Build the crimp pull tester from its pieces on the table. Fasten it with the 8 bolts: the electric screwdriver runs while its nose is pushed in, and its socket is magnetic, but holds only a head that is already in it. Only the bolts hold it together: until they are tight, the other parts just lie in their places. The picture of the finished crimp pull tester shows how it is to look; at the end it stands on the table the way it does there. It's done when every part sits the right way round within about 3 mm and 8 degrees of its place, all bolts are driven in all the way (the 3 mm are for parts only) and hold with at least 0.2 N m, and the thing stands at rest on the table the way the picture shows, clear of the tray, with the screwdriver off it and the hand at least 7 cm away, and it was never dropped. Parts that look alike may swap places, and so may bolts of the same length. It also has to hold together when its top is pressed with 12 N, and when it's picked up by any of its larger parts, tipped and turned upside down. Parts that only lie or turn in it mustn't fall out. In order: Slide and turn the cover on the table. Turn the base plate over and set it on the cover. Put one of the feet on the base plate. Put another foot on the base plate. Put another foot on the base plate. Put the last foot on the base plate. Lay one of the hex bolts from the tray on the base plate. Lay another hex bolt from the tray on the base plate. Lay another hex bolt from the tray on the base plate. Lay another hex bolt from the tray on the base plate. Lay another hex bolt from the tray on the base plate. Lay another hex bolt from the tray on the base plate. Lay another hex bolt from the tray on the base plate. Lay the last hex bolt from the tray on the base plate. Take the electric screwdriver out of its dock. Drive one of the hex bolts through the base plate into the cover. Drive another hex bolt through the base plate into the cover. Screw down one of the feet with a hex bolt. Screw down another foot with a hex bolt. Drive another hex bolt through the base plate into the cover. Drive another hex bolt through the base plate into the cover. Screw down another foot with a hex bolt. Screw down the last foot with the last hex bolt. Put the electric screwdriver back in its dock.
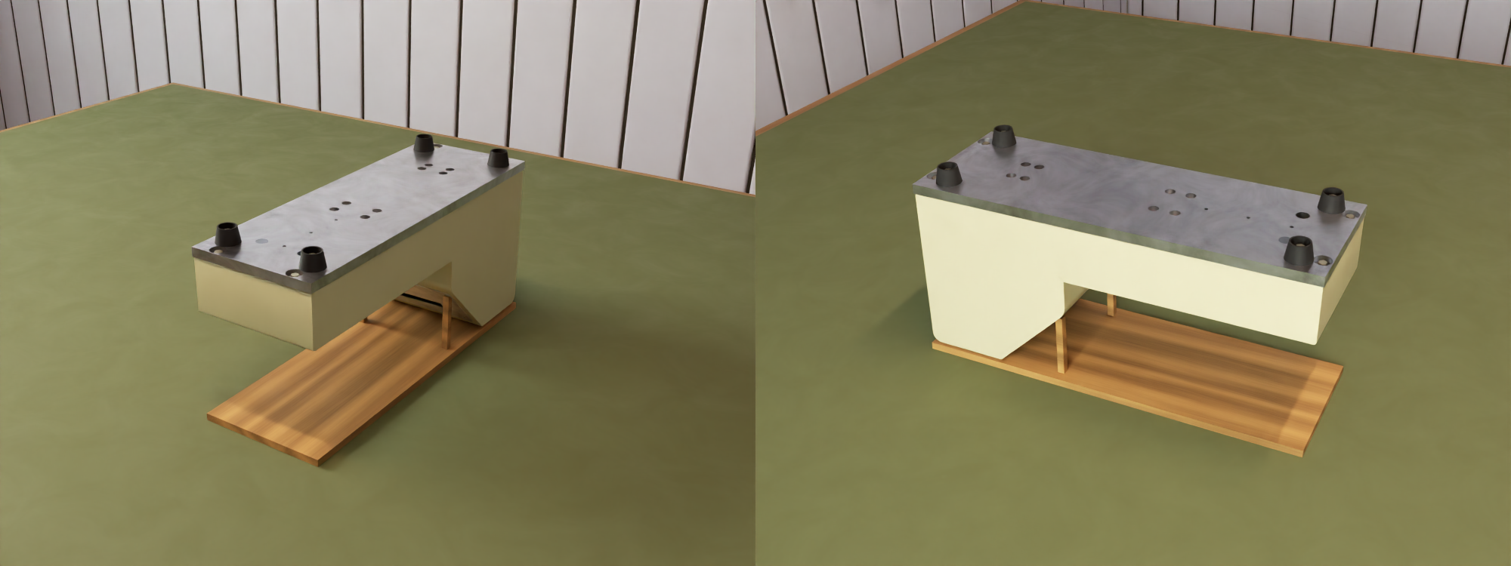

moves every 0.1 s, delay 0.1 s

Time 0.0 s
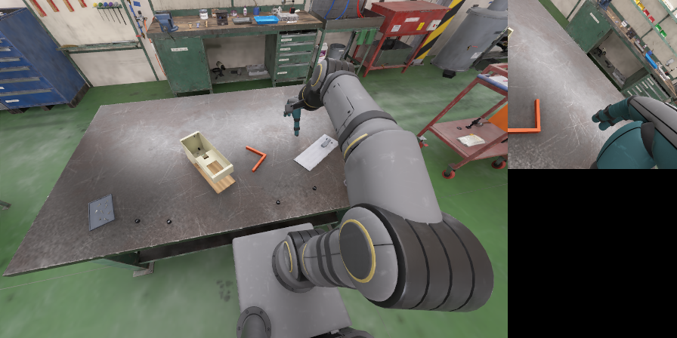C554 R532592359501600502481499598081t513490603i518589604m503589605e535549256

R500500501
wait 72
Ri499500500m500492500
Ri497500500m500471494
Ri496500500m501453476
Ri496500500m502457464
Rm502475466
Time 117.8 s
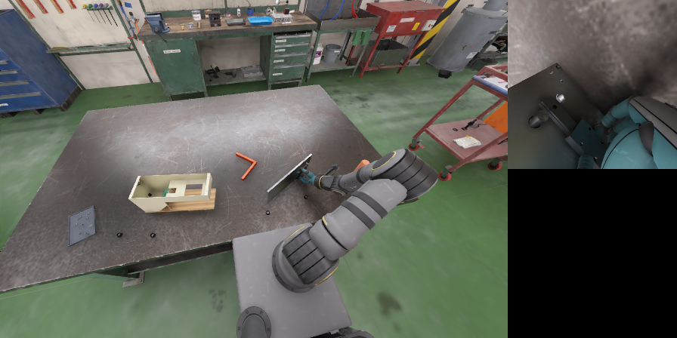C554 R555670370429501570501600500008t514525590i515554591m505538553e578575300

Ri500498499
Ri500498500
R500500500t501501499
hold
hold
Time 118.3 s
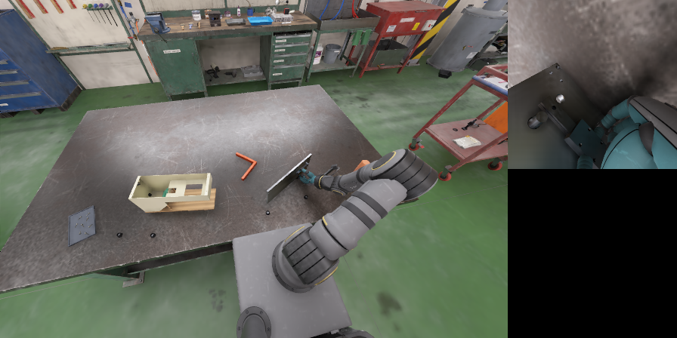C554 R555670370429501570501600500009t514524591i515553591m505538553e579575300

Rt500498499i499502499
hold
Ri499503500
hold
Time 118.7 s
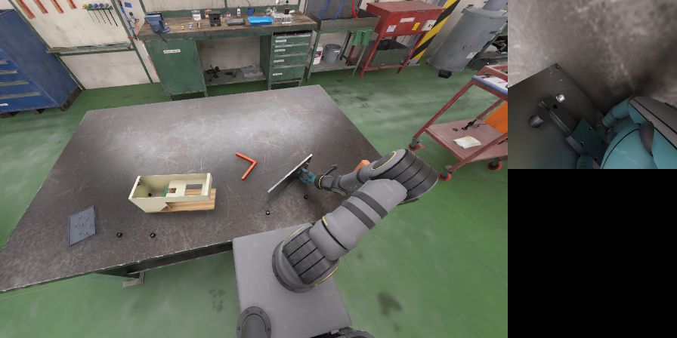C554 R555670370429501570501600500011t514522590i515555590m505538553e579575300

hold
hold
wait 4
Rt499498500i499503500
hold
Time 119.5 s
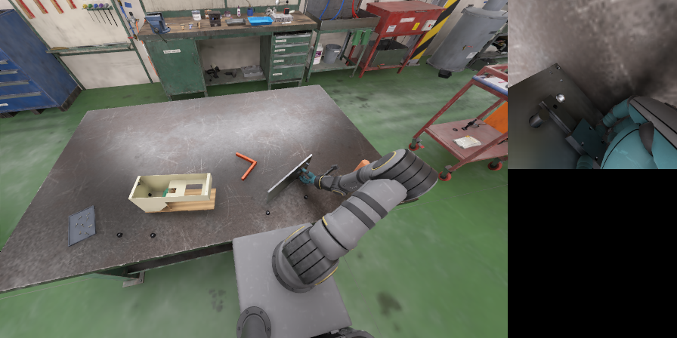C554 R555670370429501570501600500012t514522589i514556591m505538553e579575300

R500500500t499497501i499504501m500500501
R500500499t500497501i499505501m500499504
Ri499505501m500500505
R501500498i499505500m500500505
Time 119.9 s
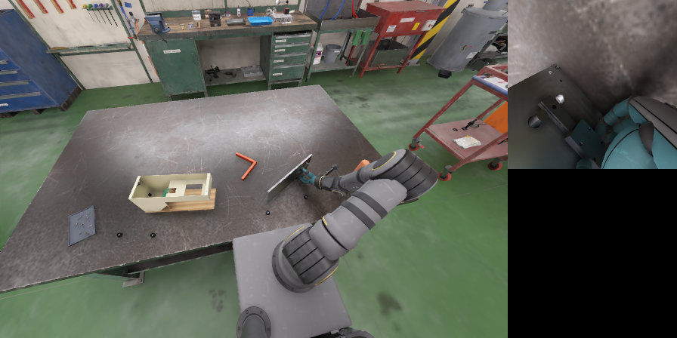C554 R555670370429501570501600500018t513519590i514560591m505537555e579575300

R502500498i499503500m500500505
R504500496m500499504
R506500494i500499500m500499503
R509498491i500498500m500500502
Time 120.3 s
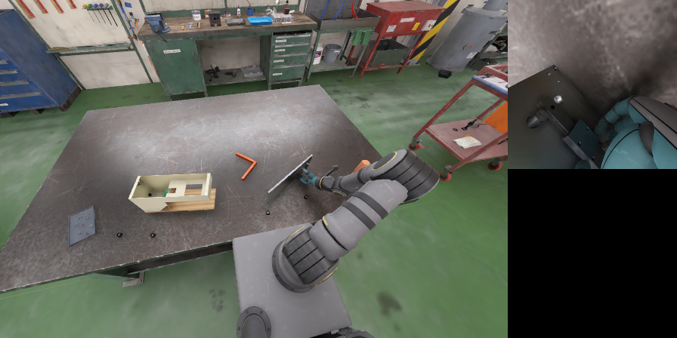C554 R555670369429501570501600500020t513518590i513564591m505537561e579575300

R512497488i500497500
R513495487m500500501
R512495487i500499500
R509496490
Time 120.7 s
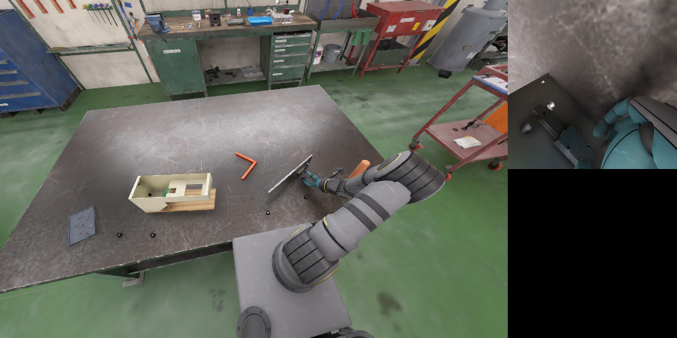C554 R559669365429501570501600500019t514518590i514561591m505537562e579574298

hold
hold
hold
hold
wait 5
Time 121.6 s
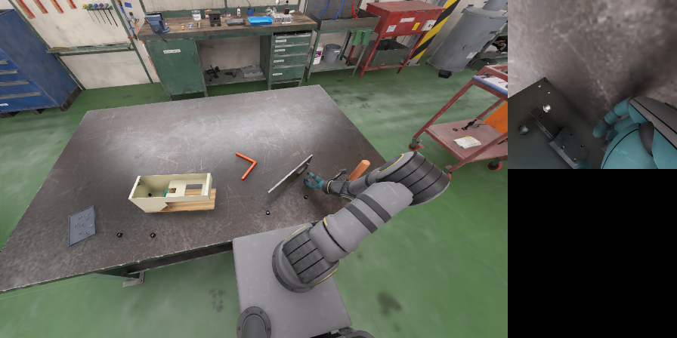C554 R561669363429501570501600500018t513518590i514561591m505537562e579573297

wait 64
R502493499
R504483496
R507474494
R508468492
R508470493
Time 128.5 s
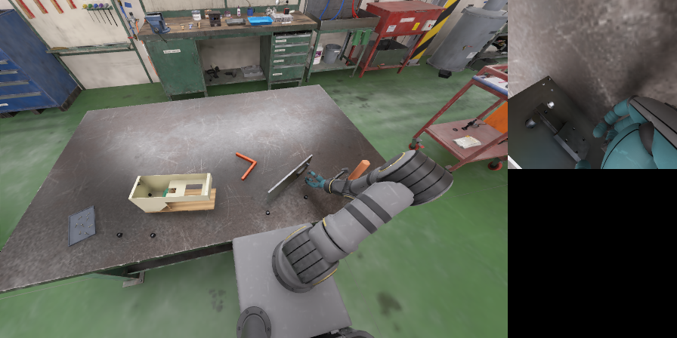C553 R559661363429501570501600500018t513518590i514561591m505537562e572565295

R507474494
R505483496
hold
hold
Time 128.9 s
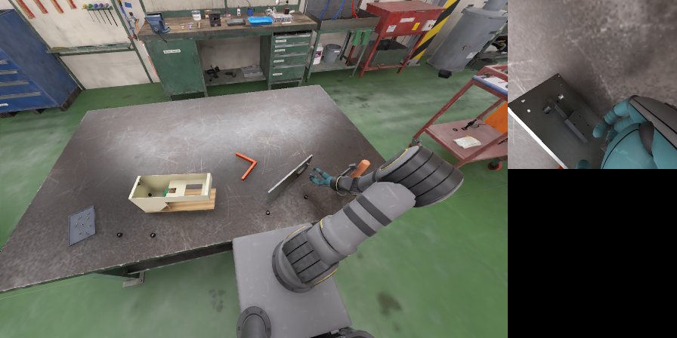C554 R564656360429501570501600499018t513518590i514561591m505537562e573563292

hold
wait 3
R500501501
Re505498502
Re509496504
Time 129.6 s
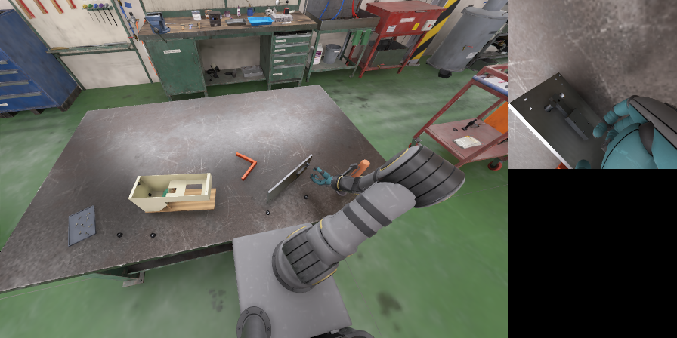C554 R565655360429501570501600499018t513518590i514561591m505537562e573563291

Re512493505
Re513493506
Re513493507
Re513493507
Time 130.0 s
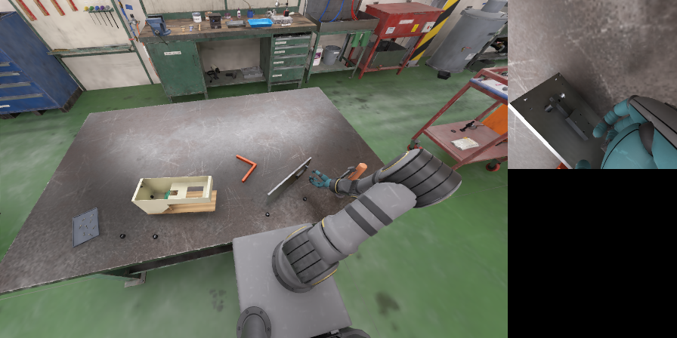C554 R564659360429501571501600500018t513518590i514561591m505537562e574565292

R499500500e512493506
hold
R500499500e507495503
hold
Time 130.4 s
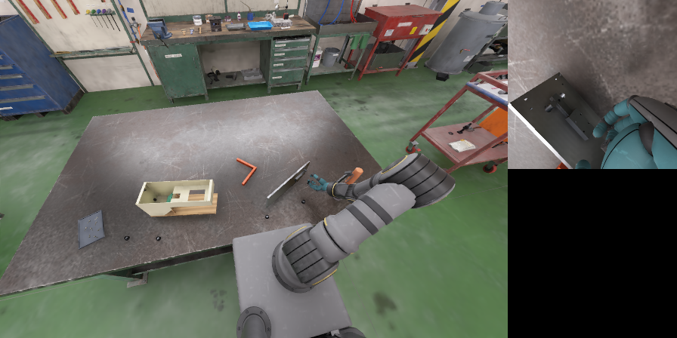C554 R562667360429501570501600500018t513518590i514561591m505537562e578571295

hold
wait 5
Ri500500501
Rt501497504i500504506m500500505
Rt501489512i500514513m499506522
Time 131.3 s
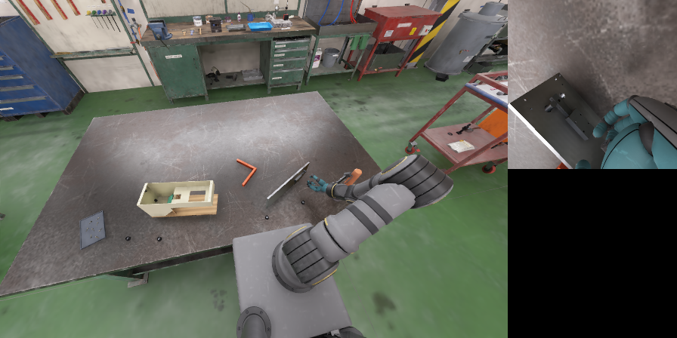C553 R565671360430501571501600500019t513518590i514561592m505537562e580575295

Rt501479513i501523512m498526538
Rt500476509i503522506m498546536
Rt499481502i502511501m499544522
Rt498490499i503505499m500532506
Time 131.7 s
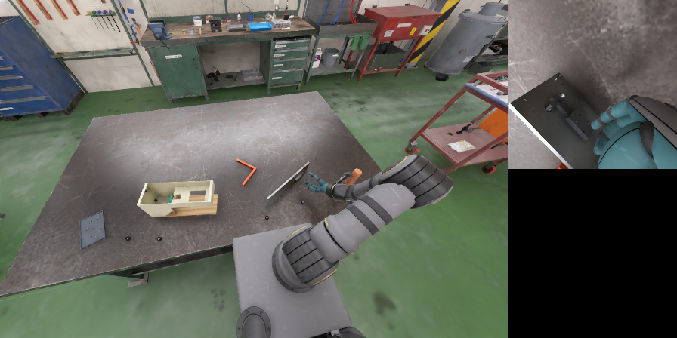C553 R565671360430501571501600500058t515500604i514584605m504556599e580575295

Rm500516500
hold
Rm500503500
R499500501499500499500t500501501i501499501m500499500
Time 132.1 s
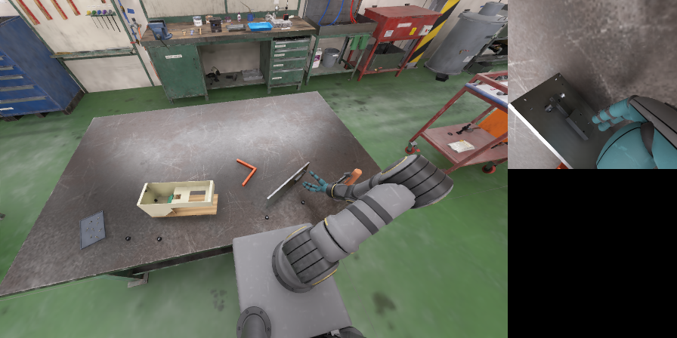C553 R565671360430501571501600500081t513490603i517589604m503589605e580575295

R500498504495500496500
R500495507491500492500t500504501i500496501m500497500
R501493510487500487500t500506502i500497501m500499500
R501493511484500485500t500515503i500493502m500497501
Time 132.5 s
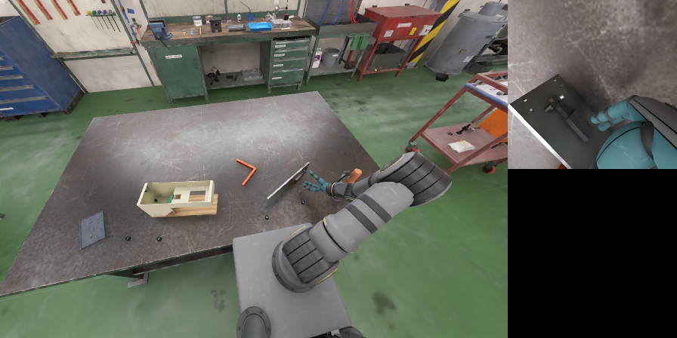C553 R564668362429506570504600495081t512491604i518586605m503588605e577570298

R501492513483500483500t501525503i499488502m500493501
R501491514482500483500t501528501i499484502m500491501
R501491515482500483500t501529498i499482501m500490500
R501491515482501483500t501519496i500488500m500493500
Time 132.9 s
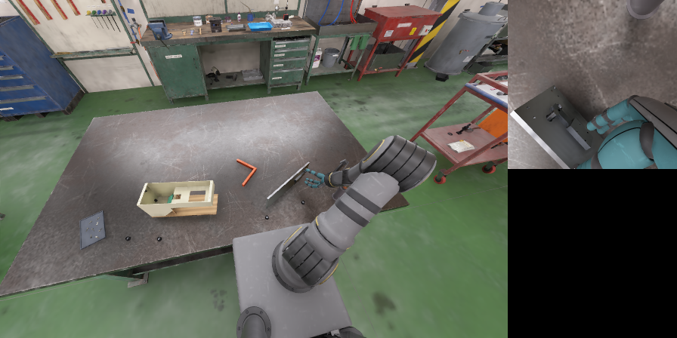C553 R566670364433531567522595477052t513513607i517573608m503582606e566566300

R501491515482501483500t499488498i501502498m500489499
R501490515482501483500t499492499i501495497m500482499
R501491515482501483500t499487500i501501498m500490500
R501491515482501482500t500496500i500498499m500494500
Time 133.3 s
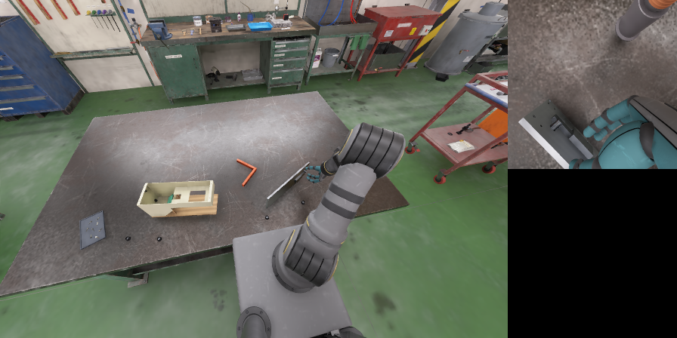C554 R566668369441556558538583459035t513519605i518565607m504569606e554563306

R500492514482500482500t500492500i500507500m500506500
R500492514482500482500t500498500i500502500m500501500
R500493514482500483500t500493500i500506500m500506500
R501493515482501483500t500498500i500501500m500501500
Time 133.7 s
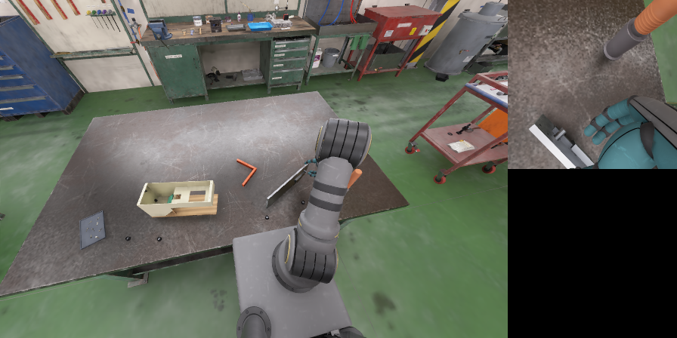C554 R567666373454577545552564444041t513513605i518566606m503566606e543564311

R501494515482501483500m500502500
R501494515482501482500t500502500m500499500
R500494514482500482500t500507499i500497499m500497499
R500494515482500482500t501513498i500493499m500495499
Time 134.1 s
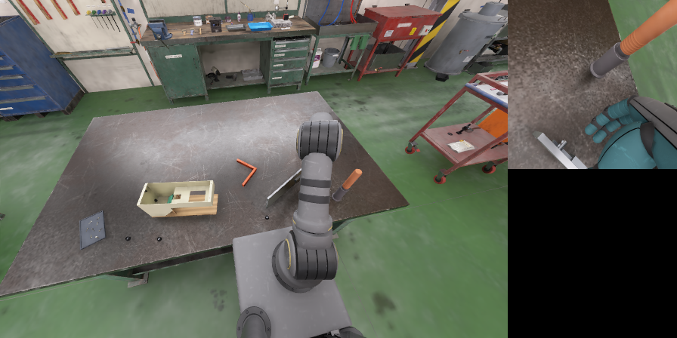C554 R568664377471592527562540432044t513511605i518568606m503568606e536570319

R500494515483500483500t502523495i500486497m500492498
R500494515483501483500t502524493i499484497m500490498
R499495513485501486500t501517495
R499497510488500489500t499486503i500507502m500502501
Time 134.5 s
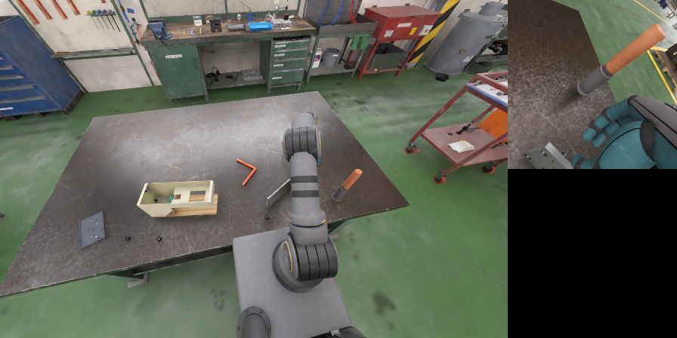C554 R569663381490599508567513427014t514531601i518555603m503560604e531581326

R499498506493500493500
R500499503m500505502
hold
hold
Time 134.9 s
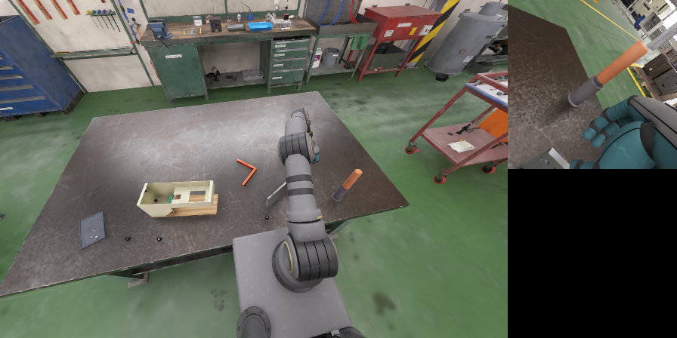C554 R569662383500600497567498426030t513519604i517561605m503562605e530590330

hold
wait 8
R500501500
R500508500
R500518500
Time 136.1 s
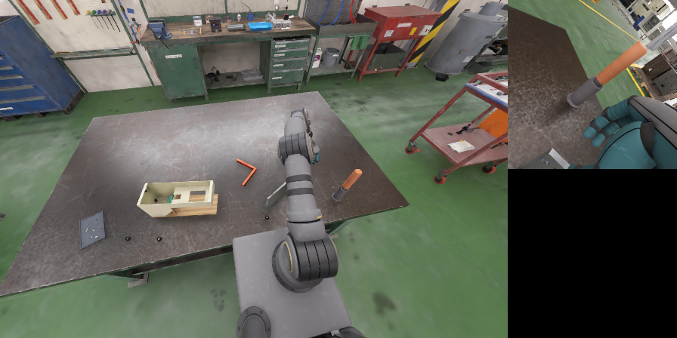C554 R569662383500600498567498426032t513517604i518562605m503562605e530590330

R500526500500499500500
R500530500
R500528500
R500524500
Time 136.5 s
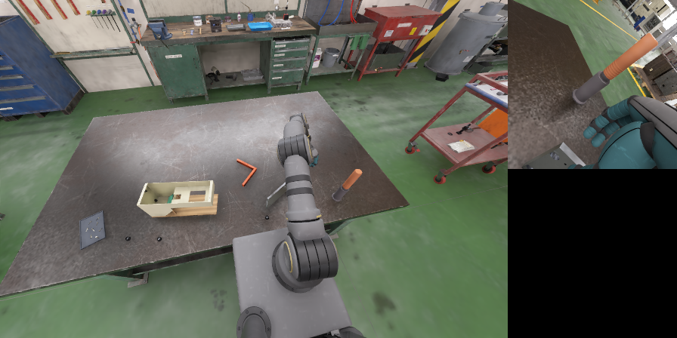C554 R569670383500600497568498426032t513517604i518562605m503562605e530595332

R500518501
R501515501
R501510500
hold
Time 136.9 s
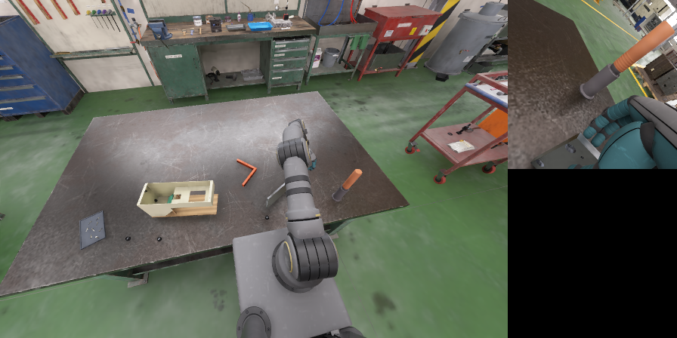C554 R569676384500600497568498427032t513517604i518562605m503562605e530597332

R500501500
hold
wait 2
Rt500504500i500496500m500496500
Ri500497500m500498500
